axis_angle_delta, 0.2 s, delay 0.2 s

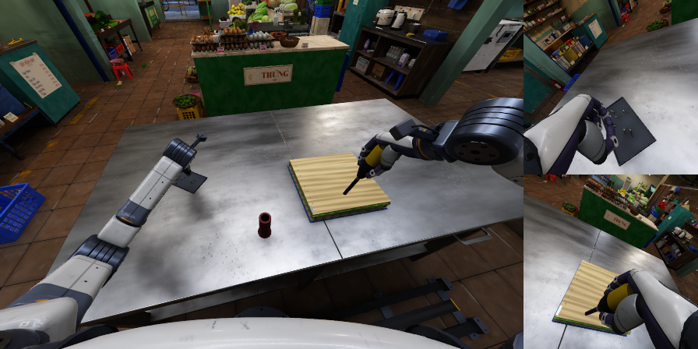R 452 -280 266, 4 15 -99, 100 -3 4, 27, tips 16 24 124, 24 66 125, 6 66 125, -10 43 56, -22 42 51. L 608 309 69, 13 -6 -99, -51 -86 -2, 0, tips 18 -40 106, 19 -53 107, 7 -45 64, -10 -42 57, -21 -41 52. Base. Head 0 48. Camera 129 0 596, 67 0 -74, 0 -100 0

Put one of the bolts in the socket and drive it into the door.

right position: 1.9 4.4 -0.1; rotation: 0.92 -0.32 -0.21 7.5; gripper: 1.2; thumb: 0.3 2.9 -1.0; index: -0.2 -1.4 -0.4; middle: 0.0 -1.2 -0.5; ring: 0.0 0.0 0.0; little: 0.1 -0.1 0.1
left position: -0.4 -4.5 0.8; rotation: -0.38 -0.38 -0.84 16.8; gripper: 0.0; thumb: 0.1 -0.3 -0.1; index: 0.0 0.3 -0.2; middle: 0.0 0.0 0.1; ring: 0.0 0.0 0.0; little: 0.1 0.1 0.1
base: 0.0 0.0 0.0
